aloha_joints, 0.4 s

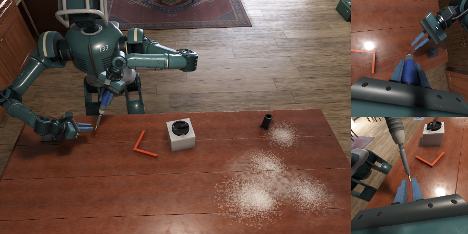R joints 70 34 -71 90 -58 78 -71, 418 -24 178, -41 67 -62, 86 52 0, 14. L joints 104 49 -79 130 -81 73 58, 361 72 298, 25 -43 -87, -48 -84 28, 29. Torso joints 346. Base. Camera 1168 350 1121, -64 3 -77, 6 100 -1
[1.823, 0.863, -1.385, 2.275, -1.408, 1.272, 1.019, 0.27, 1.221, 0.595, -1.240, 1.564, -1.007, 1.367, -1.242, 0.13, 0.346, 0.000, 0.000, 0.000]

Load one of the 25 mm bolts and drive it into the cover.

[1.822, 0.867, -1.383, 2.275, -1.407, 1.271, 1.016, 0.00, 1.222, 0.593, -1.240, 1.563, -1.007, 1.367, -1.242, 0.13, 0.347, -0.003, 0.039, 0.001]
